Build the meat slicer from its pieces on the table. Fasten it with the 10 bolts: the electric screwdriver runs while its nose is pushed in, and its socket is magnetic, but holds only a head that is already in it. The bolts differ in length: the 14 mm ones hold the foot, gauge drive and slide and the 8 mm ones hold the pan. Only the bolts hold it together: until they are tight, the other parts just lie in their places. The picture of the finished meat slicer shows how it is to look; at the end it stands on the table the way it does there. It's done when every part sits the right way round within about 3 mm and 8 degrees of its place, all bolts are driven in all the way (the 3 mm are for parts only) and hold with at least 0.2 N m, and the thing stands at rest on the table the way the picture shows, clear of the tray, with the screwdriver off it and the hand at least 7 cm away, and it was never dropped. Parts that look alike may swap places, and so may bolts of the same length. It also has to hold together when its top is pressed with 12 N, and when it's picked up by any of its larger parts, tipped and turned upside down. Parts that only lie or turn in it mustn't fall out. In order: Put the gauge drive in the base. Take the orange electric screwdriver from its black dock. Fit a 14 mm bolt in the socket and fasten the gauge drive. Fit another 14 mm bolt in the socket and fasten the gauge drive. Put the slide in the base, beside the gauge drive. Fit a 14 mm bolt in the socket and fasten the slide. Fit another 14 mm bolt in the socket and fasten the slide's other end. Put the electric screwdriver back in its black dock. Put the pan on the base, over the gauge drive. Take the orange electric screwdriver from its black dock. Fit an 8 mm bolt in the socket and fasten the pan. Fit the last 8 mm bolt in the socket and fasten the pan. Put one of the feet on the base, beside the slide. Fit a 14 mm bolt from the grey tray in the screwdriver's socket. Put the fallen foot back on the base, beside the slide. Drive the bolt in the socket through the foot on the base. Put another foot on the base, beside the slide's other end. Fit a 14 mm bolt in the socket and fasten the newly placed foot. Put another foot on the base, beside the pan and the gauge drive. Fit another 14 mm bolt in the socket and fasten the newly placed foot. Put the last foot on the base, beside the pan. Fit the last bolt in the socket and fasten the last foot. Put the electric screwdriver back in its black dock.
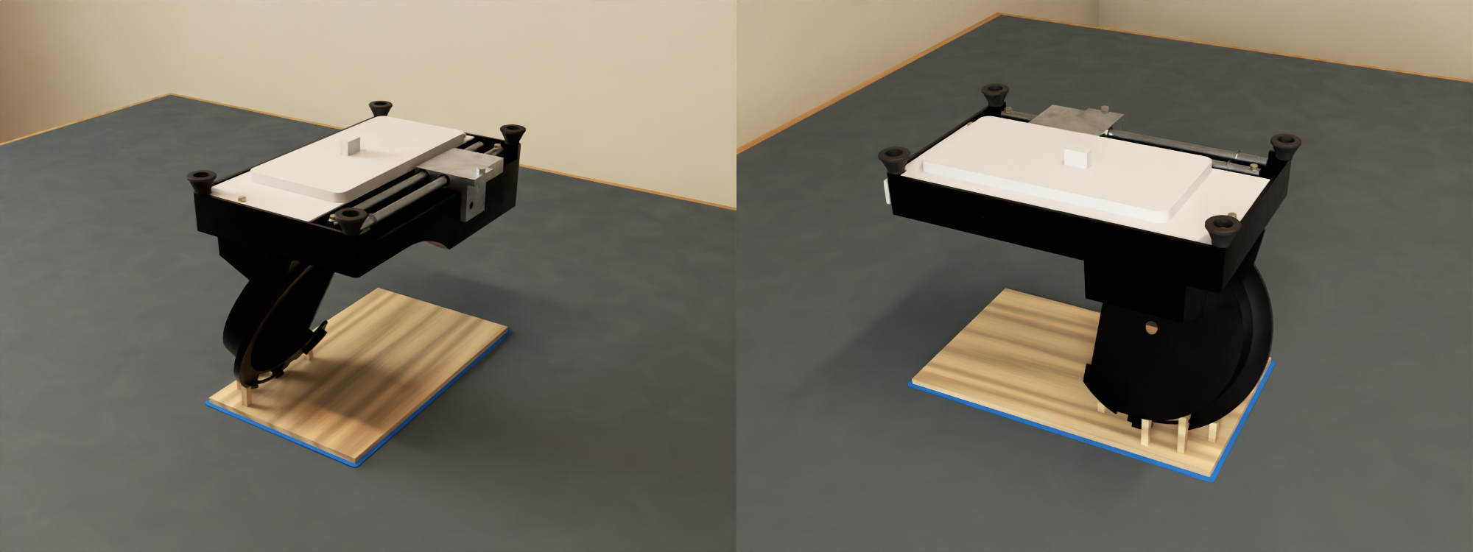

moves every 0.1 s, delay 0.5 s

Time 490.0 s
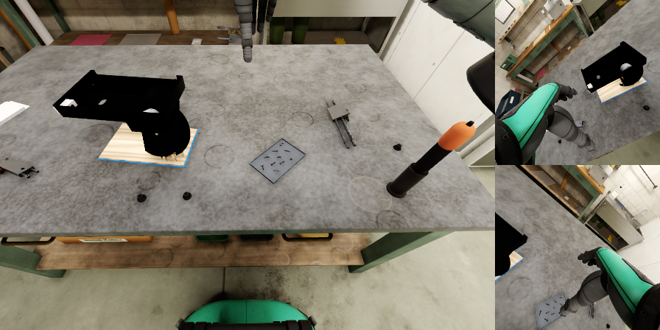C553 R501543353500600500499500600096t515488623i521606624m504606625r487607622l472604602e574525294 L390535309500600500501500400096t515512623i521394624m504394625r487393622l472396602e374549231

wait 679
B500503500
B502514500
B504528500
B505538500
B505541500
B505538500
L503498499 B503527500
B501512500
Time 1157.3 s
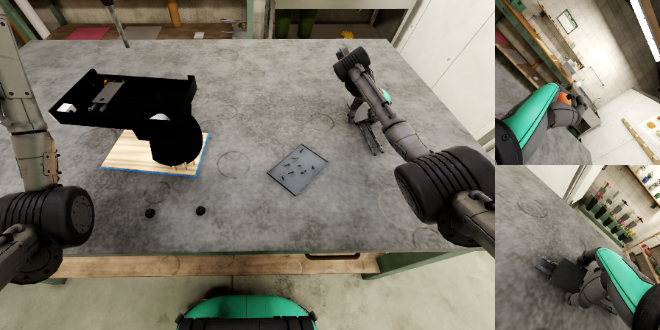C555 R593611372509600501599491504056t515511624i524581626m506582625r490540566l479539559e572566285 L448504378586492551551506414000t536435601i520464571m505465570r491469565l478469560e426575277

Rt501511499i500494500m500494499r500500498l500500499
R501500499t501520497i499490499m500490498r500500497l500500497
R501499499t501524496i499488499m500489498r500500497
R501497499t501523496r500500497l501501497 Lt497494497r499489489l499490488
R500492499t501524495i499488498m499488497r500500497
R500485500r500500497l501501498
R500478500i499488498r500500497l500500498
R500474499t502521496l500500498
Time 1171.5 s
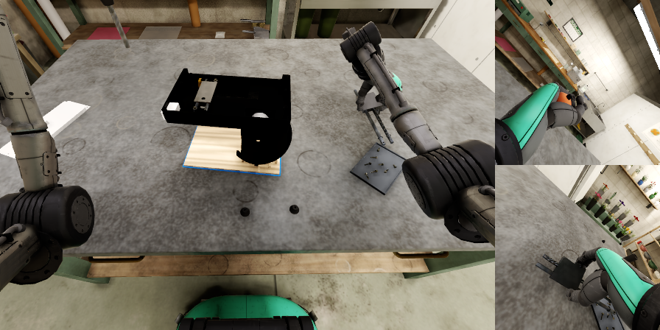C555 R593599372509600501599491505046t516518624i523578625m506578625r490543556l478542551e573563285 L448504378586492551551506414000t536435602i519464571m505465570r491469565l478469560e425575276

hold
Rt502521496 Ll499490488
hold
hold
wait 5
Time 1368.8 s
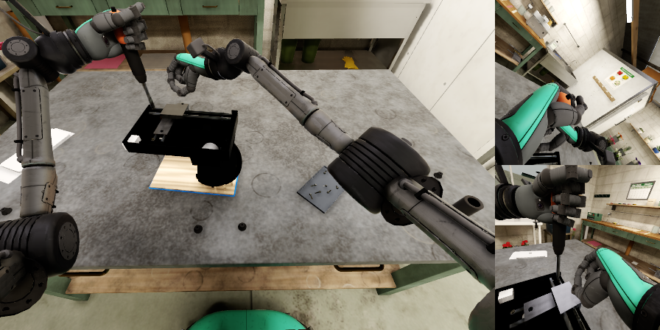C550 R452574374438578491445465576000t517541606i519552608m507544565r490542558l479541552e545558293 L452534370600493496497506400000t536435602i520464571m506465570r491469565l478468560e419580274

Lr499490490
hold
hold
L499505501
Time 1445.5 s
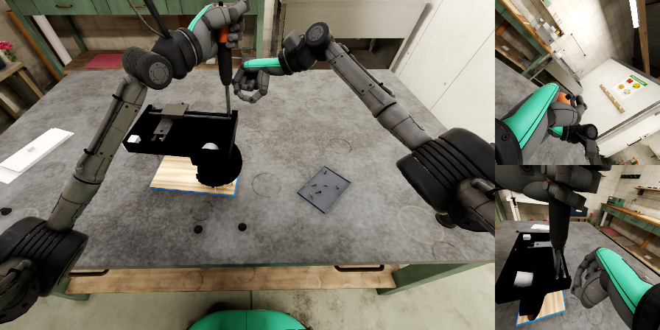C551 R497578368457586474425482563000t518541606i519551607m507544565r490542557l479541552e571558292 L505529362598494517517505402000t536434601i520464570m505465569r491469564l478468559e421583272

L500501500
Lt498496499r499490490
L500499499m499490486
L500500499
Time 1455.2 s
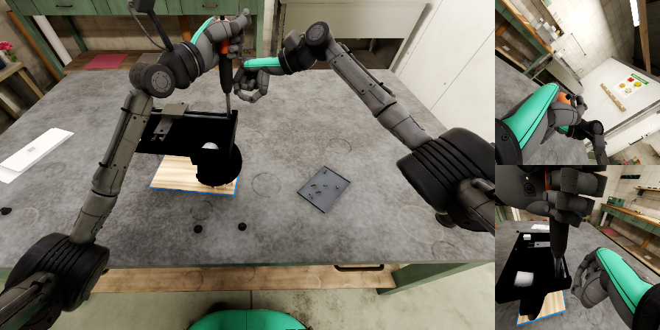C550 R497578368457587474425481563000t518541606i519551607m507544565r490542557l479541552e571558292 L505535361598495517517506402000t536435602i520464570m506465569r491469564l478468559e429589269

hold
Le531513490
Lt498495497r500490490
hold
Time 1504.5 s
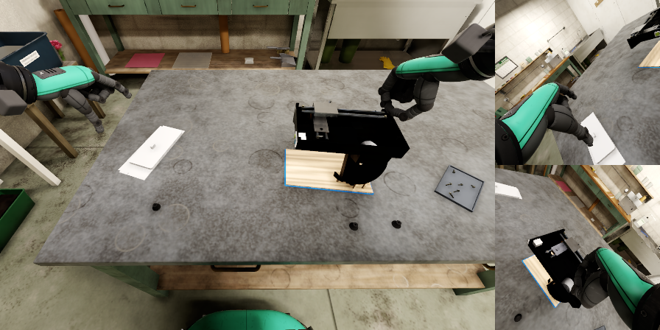C550 R572563332500600501473499596000t518541606i519551607m507544565r490542557l479541552e626538242 L425572349519594529451535420055t515501626i515405625m506457574r490460567l479461560e376555239

L495540530492494506500t500489500i500505500
L494538529492494505500t500491500i500505500
L495530523494495504500t500498500i500505500
L496520515496496503500t500498500i500504500
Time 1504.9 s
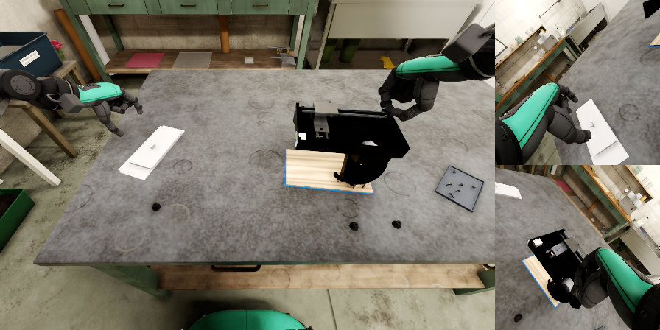C551 R572563332500600501473499596000t518541606i519551607m507544565r490542557l479541552e626538242 L422590362511598517456520412042t515493624i515416625m506457574r490460567l479461560e385564253

L498510508t500496499i500505499r500499499
L499504503500499501500t501490498i501510498m500500497r500500497l500500498
Lt501487497i502513497
L500500499t500503501i500497501m500500501r500500501l500500501
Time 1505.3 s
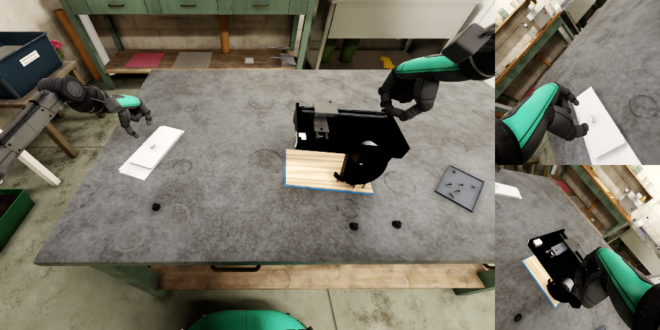C551 R572563332500600501473499596000t518541606i519551607m507544565r490542557l479541552e626538242 L420607374503600504463505407025t515480625i515424625m506457574r490460567l479461560e397567268

Li499492502r500500502
hold
hold
hold
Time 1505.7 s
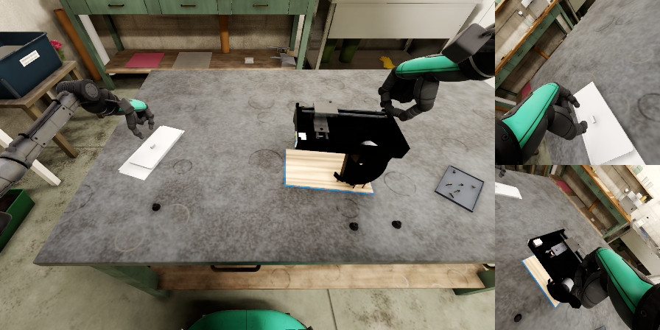C551 R572563332500600501473499596000t518541606i519551607m507544565r490542557l479541552e626538242 L418613379500600500466500406016t515475624i515432624m507457573r490460566l479461559e402567273

hold
hold
hold
hold
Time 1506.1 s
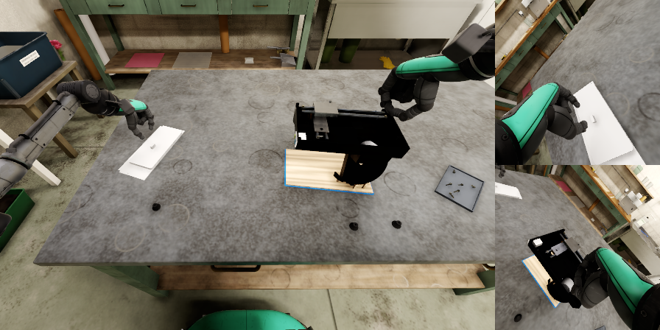C551 R572563332500600501473499596000t518541606i519551607m507544565r490542557l479541552e626538242 L419613378500600501466501406019t515477625i516429625m507457574r490460567l479461560e402567273

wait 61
L500502500
L499505500
L499511499
L499517498
L499520498
L500520498
L500518498
L500514498
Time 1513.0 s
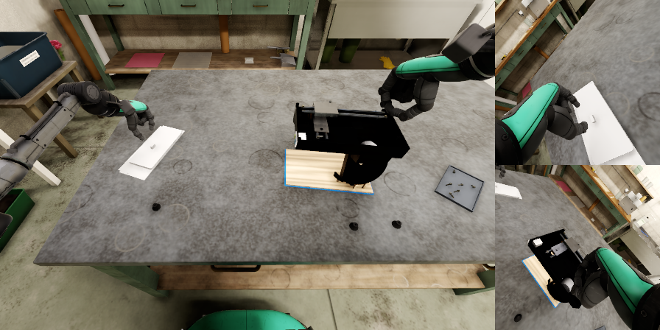C551 R572563332500600501473499596000t518541606i519551607m507544565r490542557l479541552e626538242 L418614379500600501466501406020t515478625i515429625m507457574r490460567l479461560e402567273

L499510499
L499506500
L500503500
hold
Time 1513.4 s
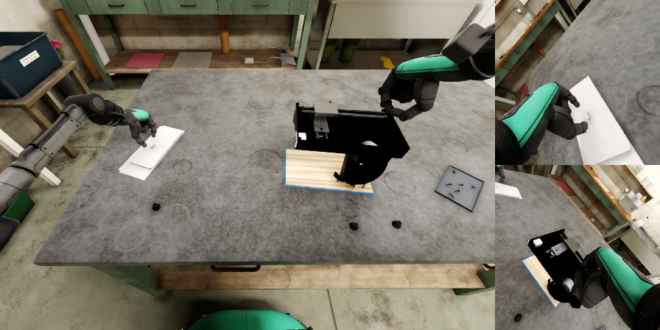C551 R572563332500600501473499596000t518541606i519551607m507544565r490542557l479541552e626538242 L418622378500600500466500406020t515478625i515429625m507457574r490460567l479461560e403570272

hold
Lt500495500i500503500
Lt500493500i500505500
Li500505500
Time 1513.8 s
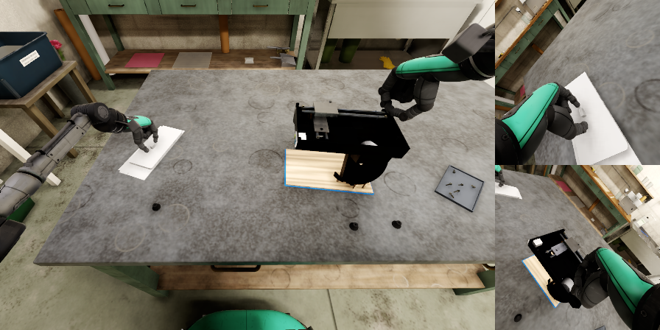C551 R572563332500600501473499596000t518541606i519551607m507544565r490542557l479541552e626538242 L418627377500600501466501406020t515478625i515429625m507457574r490460567l479461560e405571272

Lt500494500i500505500
Lt500495500i500505500
Lt500495500i500505500
Lt499495500i500506500
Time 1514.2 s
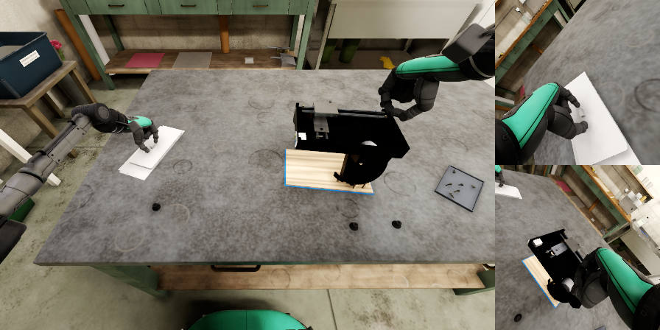C551 R572563332500600501473499596000t518541606i519551607m507544565r490542557l479541552e626538242 L418627377500600501466501406017t515476625i515430626m507457574r490460567l479461560e405571272

Lt500495500i500501500
Lt500496498i501505498r500499499
Lt501489496i502512496m500500498r500500497l500500498
Lt502484494i503518494m500500497l501500497
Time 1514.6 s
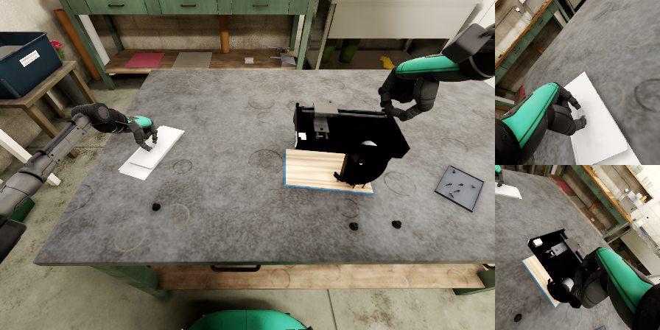C551 R572563332500600501473499596000t518541606i519551607m507544565r490542557l479541552e626538242 L418627377500600501466501406007t516469625i516436626m507457574r490460567l479461560e405571272

Lt502483494i503518494m500500497r500500497
Lm500500497r500500497l501499497
Lt501483494i502517494m500500497r500500497
Lm500500497r500500497l500500498
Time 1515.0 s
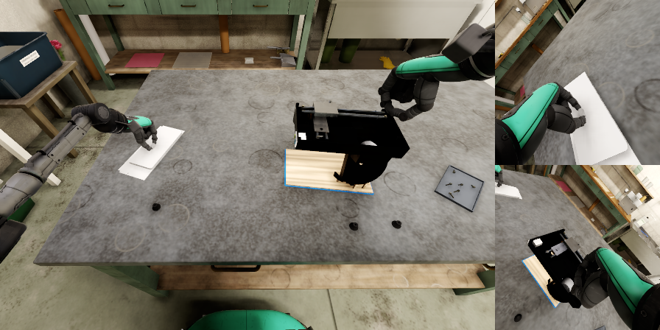C551 R572563332500600501473499596000t518541606i519551607m507544565r490542557l479541552e626538242 L418627377500600501466501406004t515467625i516437626m507457574r490460566l479461560e405571272

Lm500500497r500500497l500500498
Lt502483494m500500497l500500498
Lm500500497r500499497l500499498
Lm500500497l500499498
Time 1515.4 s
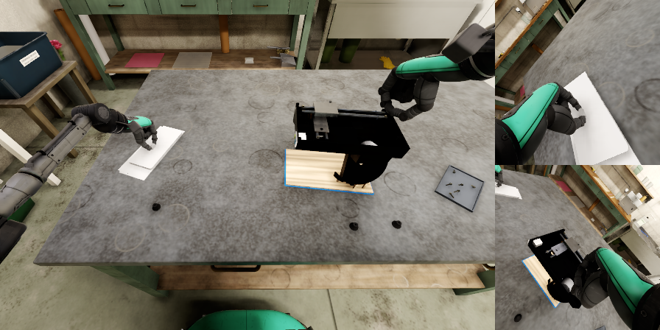C551 R572563332500600501473499596000t518541606i519551607m507544565r490542557l479541552e626538242 L418627377500600501466501406003t516466624i516439625m507456570r490460562l479460556e405571272

Lm500500497
Lm500499498r500499499l500499499
Ll500499499
Lr500499499
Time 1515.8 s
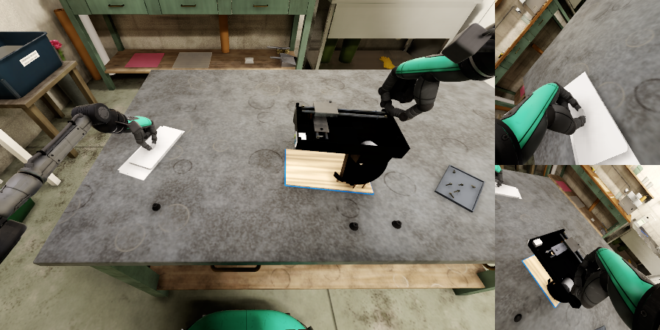C551 R572563332500600501473499596000t518541606i519551607m507544565r490542557l479541552e626538242 L418627377500600501466501406003t515466624i515439625m507456566r490460559l479460553e405571272

Lr500498499
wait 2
L500499500
L500498500
L500494500
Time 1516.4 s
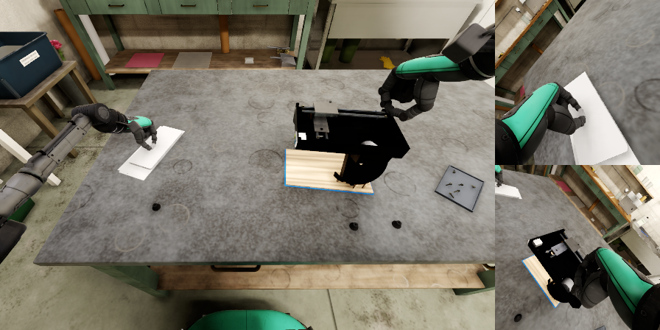C551 R572563332500600501473499596000t518541606i519551607m507544565r490542557l479541552e626538242 L418627377500600501466501406004t515466624i515439625m507455563r490458556l478458551e405571272

L500488500
L500481500
L500476500
L500477500
L500482500
L500490500
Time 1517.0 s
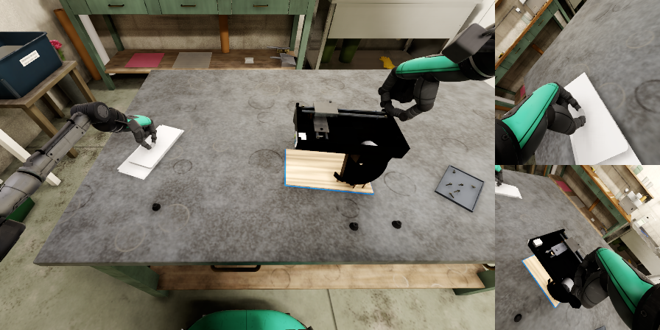C551 R572563332500600501473499596000t518541606i519551607m507544565r490542557l479541552e626538242 L418625377500600501466501406004t515466624i515439625m507455563r490457556l478458551e404571272

L500496500
hold
hold
hold
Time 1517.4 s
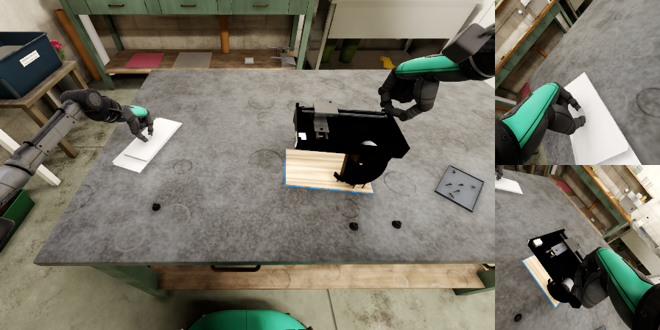C551 R572563332500600501473499596000t518541606i519551607m507544565r490542557l479541552e626538242 L418616378500600501466501406004t515466624i515439625m507455563r490457556l478458551e402569272

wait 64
L500496499
L501490496
L503480491
L506470486
L507461483
L508457481
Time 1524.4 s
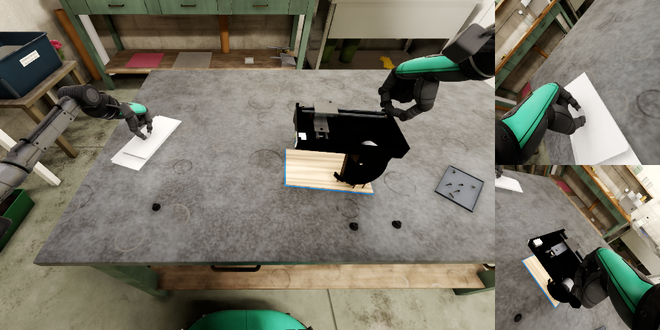C551 R572563332500600501473499596000t518541606i519551607m507544565r490542557l479541552e626538242 L418615378500600501466501406004t515466624i515439625m507455563r490457556l478458551e402568272

L509455480e484486492
L509457479
L509457479
L509456479
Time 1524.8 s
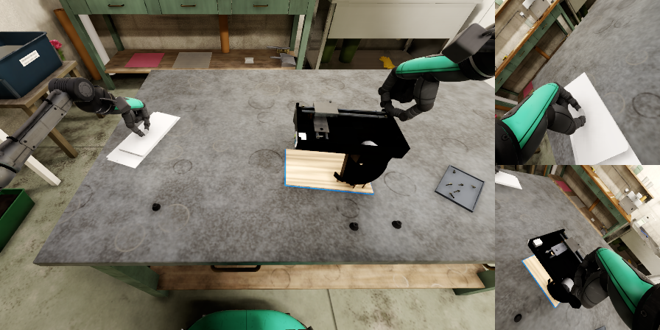C551 R572563332500600501473499596000t518541606i519551607m507544565r490542557l479541552e626538242 L419607374500600501466501406004t515466624i515439625m507455563r490457556l478458551e398567269

L509456479
L508458480
L507464483
L505473488
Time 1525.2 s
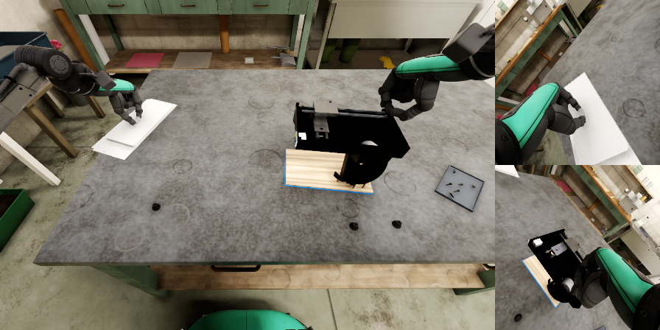C551 R572563332500600500473500596000t518541606i519551607m507544565r490542557l479541552e626538242 L423588366500600501466501406004t515466624i515439625m507455563r490457556l478458551e391562265

L504484493
L501492497
hold
hold
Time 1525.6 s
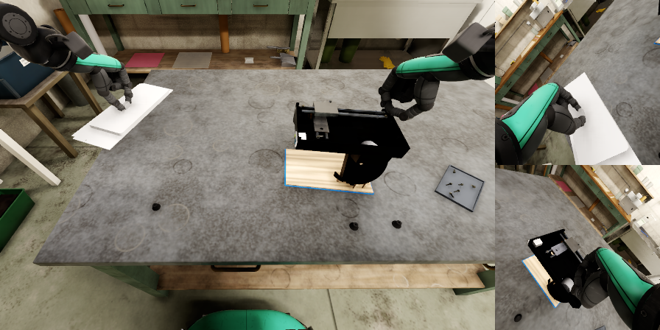C551 R572563332500600501473499596000t518541606i519551607m507544565r490542557l479541552e626538242 L426570357500600501466501406004t515466624i515439625m507455563r490457556l478458551e388557263

hold
hold
hold
hold
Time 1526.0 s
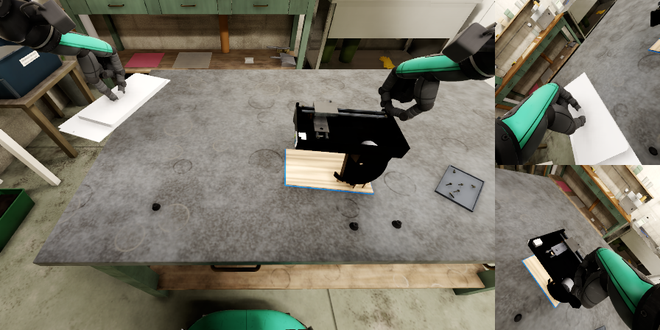C551 R572563332500600501473499596000t518541606i519551607m507544565r490542557l479541552e626538242 L428562353500600501466501406004t515466624i515439625m507455563r490457556l478458551e387555264

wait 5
B500497500
B499493500
B498489500
B498484500
L502499499 B497479500
B496475500
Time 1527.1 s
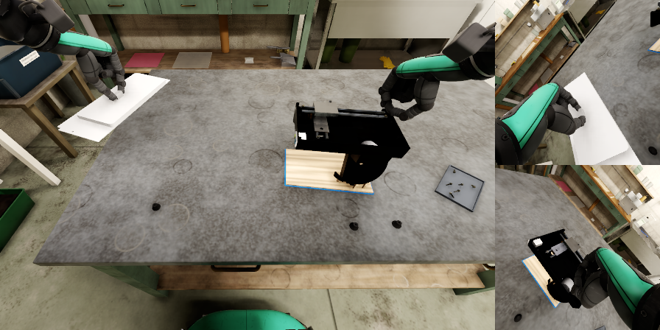C551 R572563332500600501473499596000t518541606i519551607m507544565r490542557l479541552e626538242 L428562353500600501466501406004t515466624i515439625m507455563r490457556l478458551e387555264

B496471499
B495467499
B494463500
B494459500
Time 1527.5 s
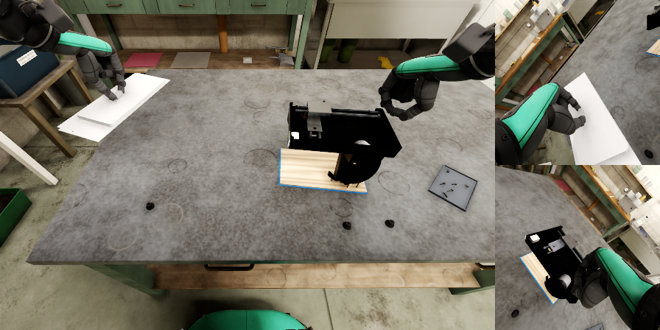C551 R572563332500600501473499596000t518541606i519551607m507544565r490542557l479541552e626538242 L428562353500600501466501406004t515466624i515439625m507455563r490457556l478458551e386555264

B494456500
B493453500
B493450499
B493448499
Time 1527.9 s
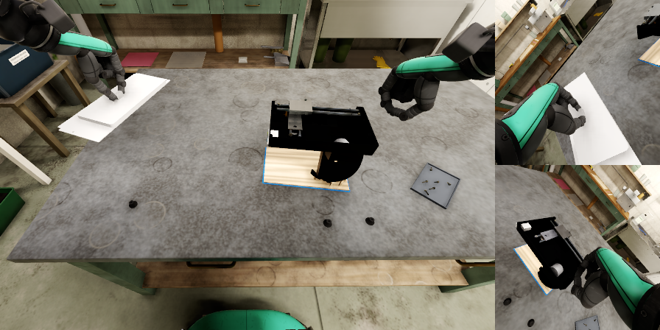C551 R572563332500600500473500596000t518541606i519551607m507544565r490542557l479541552e625538242 L428563353500600501466501406004t515466624i515439625m507455563r490457556l478458551e385555264

B492446500
B492443500
B492442499
B491441499
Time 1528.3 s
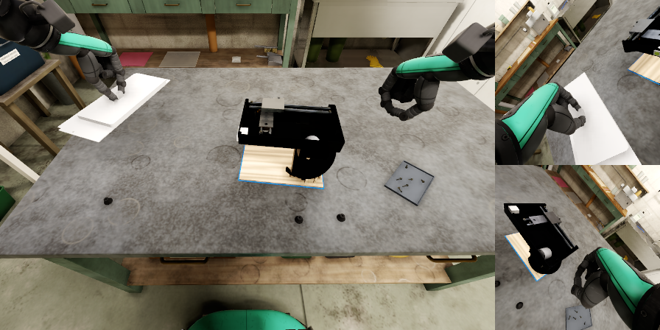C551 R572563332500600501473500596000t518541606i519551607m507544565r490542557l479541552e624538242 L428563353500600501466501406004t515466624i515439625m507455563r490457556l478458551e385555264

B491440500
B492440500
B492440499
B491440499
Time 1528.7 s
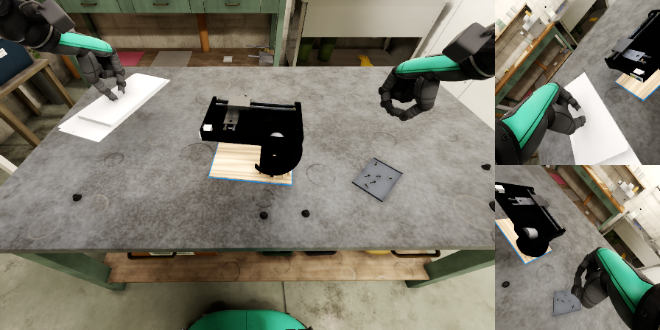C551 R572563332500600501473499596000t518541606i519551607m507544565r490542557l479541552e623538242 L428562353500600501466501406004t515466624i515439625m507455563r490457556l478458551e384555264

B491441500
B492442500
B492443499
B492445499
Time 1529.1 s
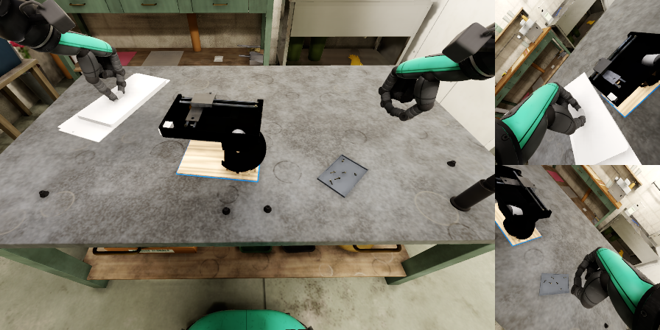C551 R572563332500600501473499596000t518541606i519551607m507544565r490542557l479541552e623538242 L428562353500600501466501406004t515466624i515439625m507455563r490457556l478458551e384555264

B492448500
B493450500
B493453499
B493456499
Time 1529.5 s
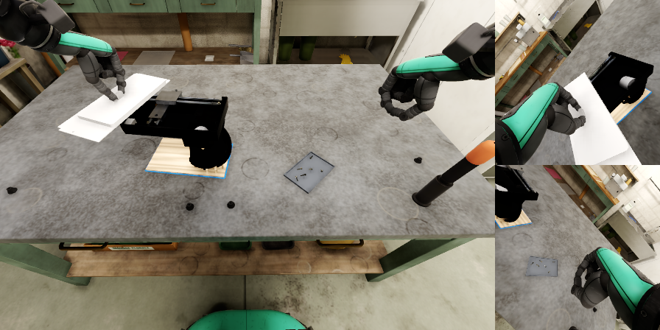C550 R572563332500600501473499596000t518541606i519551607m507544565r490542557l479541552e623538242 L428562353500600501466501406004t515466624i515439625m507455563r490457556l478458551e384555264

B494459500
B495462500
B495466500
B496470500
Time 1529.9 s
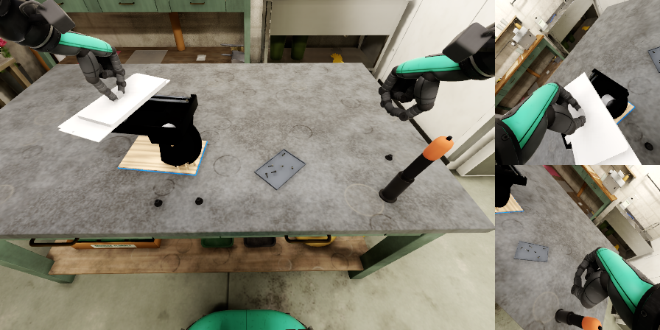C551 R572563332500600501473499596000t518541606i519551607m507544565r490542557l479541552e626538242 L428562353500600501466501406004t515466624i515439625m507455563r490457556l478458551e387555264

B496474500
B497479499
B498483499
B498488500
